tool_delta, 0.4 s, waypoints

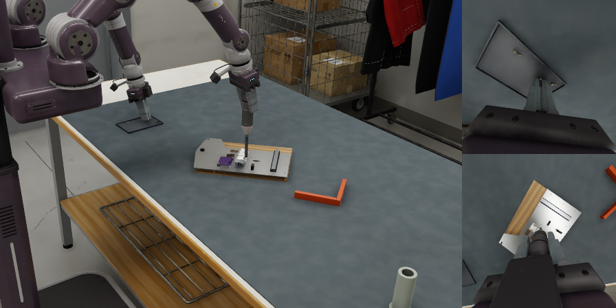R 73 649 1622, 22 97 13, 55 -1 -84, 36. L -299 825 1928, 22 97 -7, 29 0 96, 4. Base. Camera 845, 1 45 89, 100 -2 0

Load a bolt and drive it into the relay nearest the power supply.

R498500505500500500490 L502499501500508500503 B500500500
